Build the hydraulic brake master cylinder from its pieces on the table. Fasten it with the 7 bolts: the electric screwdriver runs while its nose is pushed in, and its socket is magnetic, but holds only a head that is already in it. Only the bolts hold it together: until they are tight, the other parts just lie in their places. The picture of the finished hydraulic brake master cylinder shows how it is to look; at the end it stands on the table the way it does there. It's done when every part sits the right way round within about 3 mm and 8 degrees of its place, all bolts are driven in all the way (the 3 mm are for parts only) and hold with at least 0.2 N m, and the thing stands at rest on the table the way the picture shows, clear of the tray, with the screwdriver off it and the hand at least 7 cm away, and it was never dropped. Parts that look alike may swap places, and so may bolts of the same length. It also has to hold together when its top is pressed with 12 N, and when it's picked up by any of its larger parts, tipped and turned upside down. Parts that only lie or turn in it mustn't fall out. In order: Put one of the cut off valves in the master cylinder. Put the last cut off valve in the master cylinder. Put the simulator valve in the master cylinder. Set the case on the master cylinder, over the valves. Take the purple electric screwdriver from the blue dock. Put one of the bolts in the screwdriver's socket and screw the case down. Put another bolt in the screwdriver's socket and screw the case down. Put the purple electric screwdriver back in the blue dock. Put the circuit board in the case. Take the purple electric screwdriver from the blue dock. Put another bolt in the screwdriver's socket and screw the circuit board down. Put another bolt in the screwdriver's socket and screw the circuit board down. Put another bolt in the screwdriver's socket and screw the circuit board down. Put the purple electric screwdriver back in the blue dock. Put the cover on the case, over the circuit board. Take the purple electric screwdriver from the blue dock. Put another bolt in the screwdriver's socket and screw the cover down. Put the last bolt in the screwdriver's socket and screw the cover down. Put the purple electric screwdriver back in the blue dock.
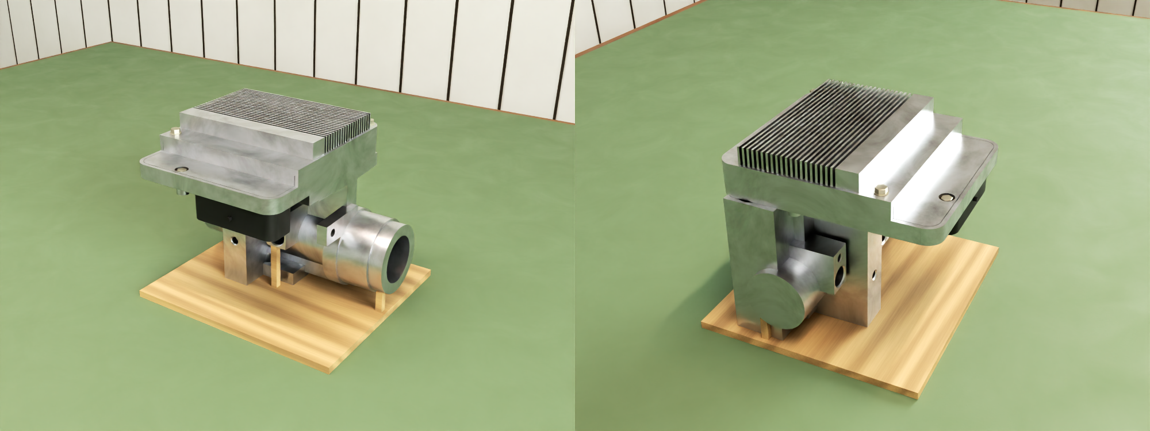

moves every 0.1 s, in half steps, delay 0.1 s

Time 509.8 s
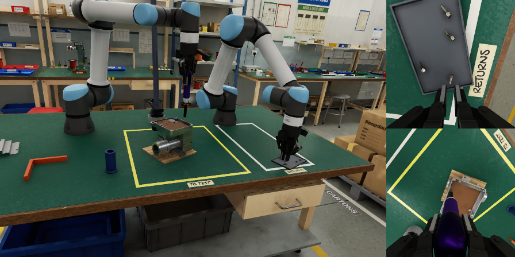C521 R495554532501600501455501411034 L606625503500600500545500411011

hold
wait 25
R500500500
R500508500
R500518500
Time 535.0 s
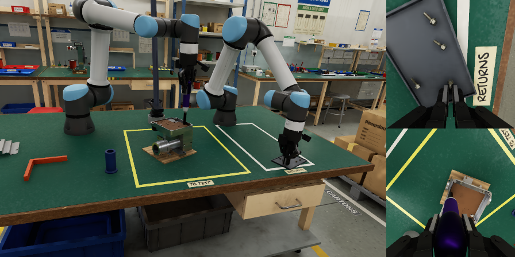C521 R495564533501600500455501410034 L609630504500600500530500405005

L506502502
hold
L502504500
L500504500500500500494
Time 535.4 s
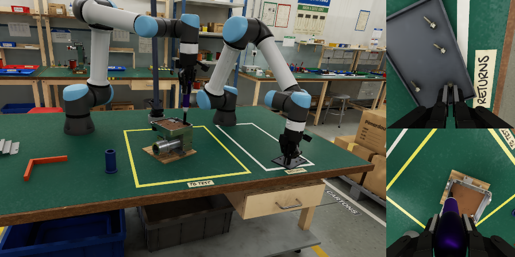C521 R495564533501600500455501411034 L610630505500600500530500405005

hold
L500502500
hold
hold
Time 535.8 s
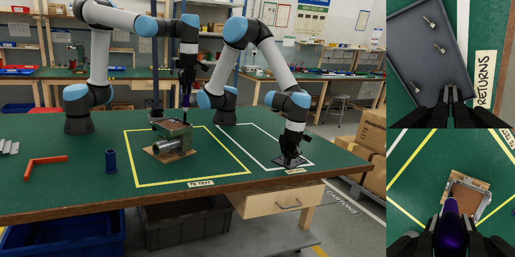C521 R495564533501600500455501410034 L610631505500600500530500405003

hold
hold
hold
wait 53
R500500500 L498492500
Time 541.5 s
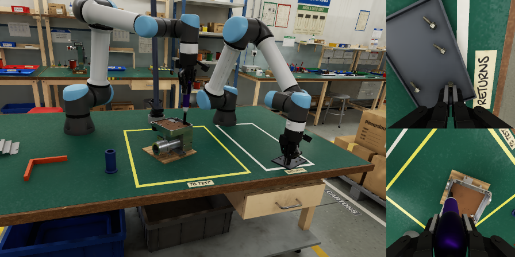C521 R495564533501600500455501411034 L610631505500600500530500405003

R500480502 L494470500500494502500
R498460498498500494500 L480452501502480504500
R493444488497500478500 L456450506503458510500
R487450475496500462500 L437458509505442514500
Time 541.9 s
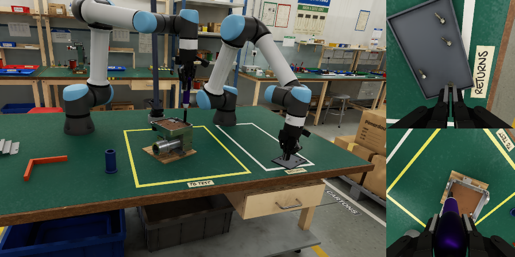C521 R495558532505600499455502410034 L607624505497600501541502409003

R484474469495500448500 L432462507507436516500
R480494465493500442500 L432466507509434518500
R480502465493500438500 L430468506511434519500
R484508463493502438500 L427472508515434517500
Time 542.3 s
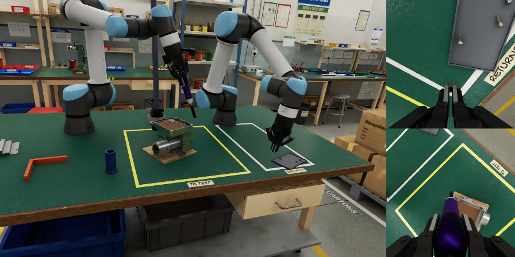C521 R491554525543590496459515410034 L592616507485599501578513439003

R492514462493502442500 L431472509517436517500
R500520468492500454500 L434472507517436517500
R513524481495500474500 L436474505519436517500
R520522493 L436476505521438517500
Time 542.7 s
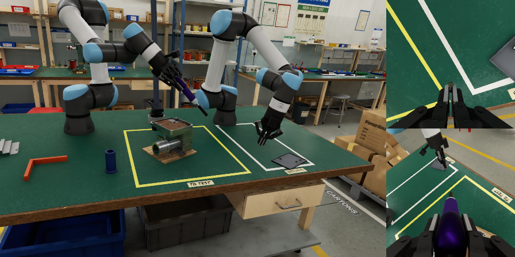C521 R490557518573568491466525409034 L577609508473596503595527485003

R514514497 L434474505525438517500
R502502500 L434474507525438515500
L429476508527438515500
L431476509529440515500
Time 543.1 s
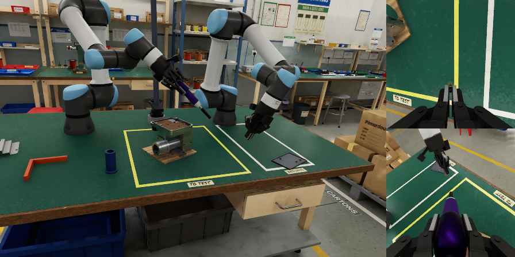C521 R492560518574567491466526409034 L563604509461592504587535535003

L431474509533442516500
L431472509533442516500
L429472508535442514500
L429474508537444514500
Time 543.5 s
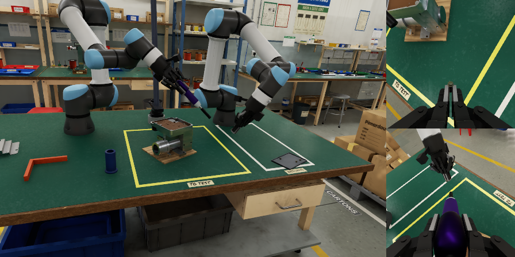C521 R492560518574567491466526409034 L548598511449586505557529576003

L431474509539446514500
L435476509537450514500
L446480505531458512500
L460486504524470509500
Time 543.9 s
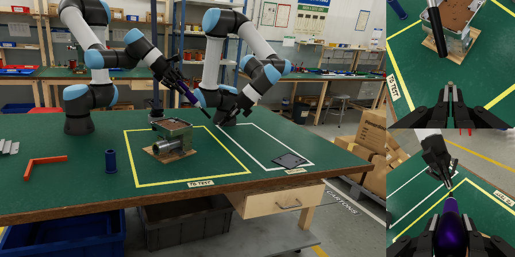C521 R492560518574567491466526409034 L533593513439579507520508598003

L482494501512486505500
hold
L500500500
hold
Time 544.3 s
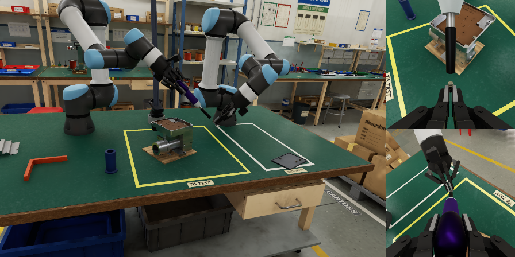C521 R492560518574567491466526409034 L529591513436577507511500599003

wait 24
R502496498
R508494494
R508494494
hold
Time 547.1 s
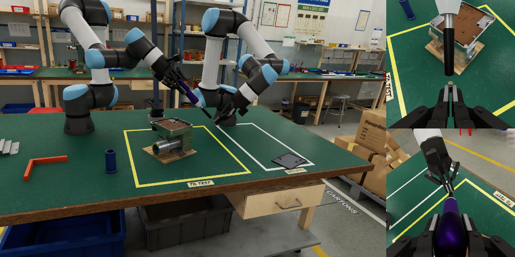C521 R493559517574567491466526409034 L529592513437577507511500599003

hold
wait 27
R500502502
R504508504
R506512504
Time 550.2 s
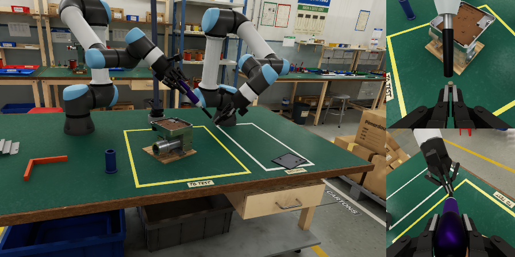C521 R494559517574567491466526409034 L529591513436577507511500599003

R508510502
R508506500 L500498500
R506504498
R506504498
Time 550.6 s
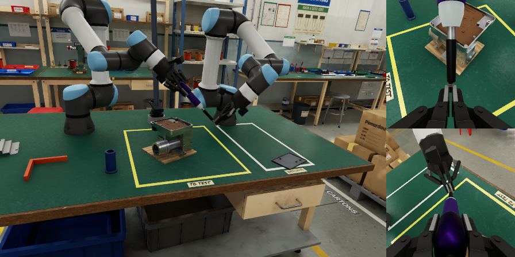C521 R495562517574567491466526409034 L529591513436577507511500599003

R506506498
R508506498
R508508498
R508508498500500498500
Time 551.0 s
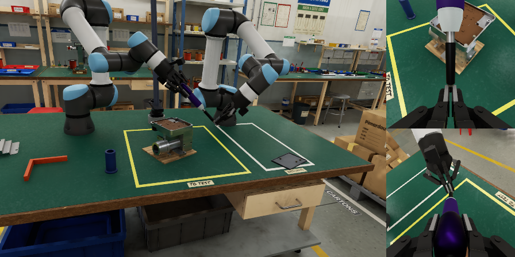C521 R496563517574567492466526409034 L530592513437577507511500599003

hold
hold
hold
R502502502
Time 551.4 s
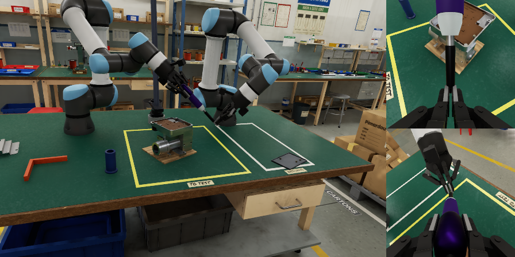C521 R497563517574567492467526409034 L530592513437577507511500599003

R498498502
R496498502
hold
R500500500
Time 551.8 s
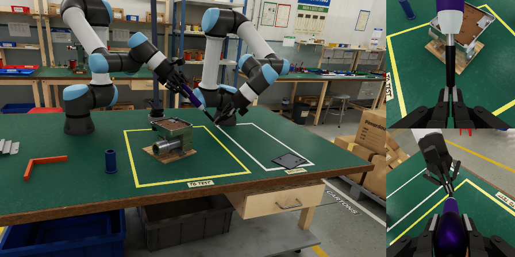C521 R496563517574566491467526409034 L529591513437577507511500599002

hold
hold
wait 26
L500500500500500500514
L500500500500500500505
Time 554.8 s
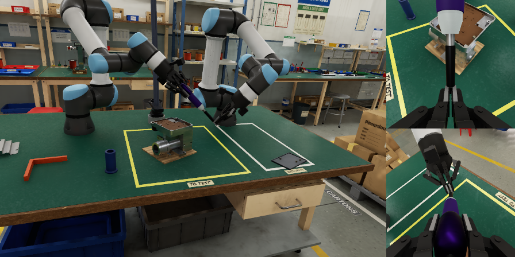C521 R496563517574566491466526409034 L529591513437577507511500599002

hold
hold
hold
hold
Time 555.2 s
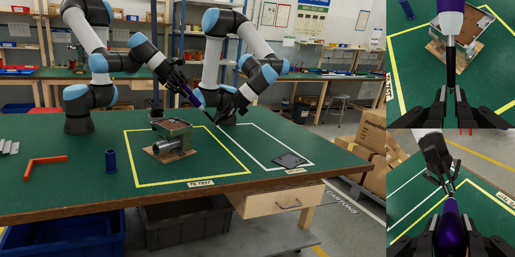C521 R496563517574566492467526409034 L529591513437577507511500599011

R490490501500500500500 L512496499502498500500
R472474505500500504500 L532490498504494496500
R451462512501500518500 L558494499510484491500
R435464517504500540500 L578508502519474483500
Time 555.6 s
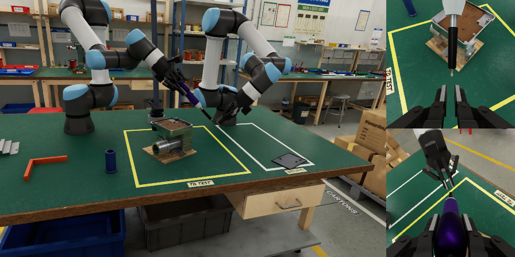C521 R492560518572569492466525409034 L534590513438578506507498600011

R425466522507500556500 L590522503523466479500
R423468526507500564500 L594530501521464477500
R424472528507500566500 L594532501521462475500
R426476528507500566500 L596532503521460475500
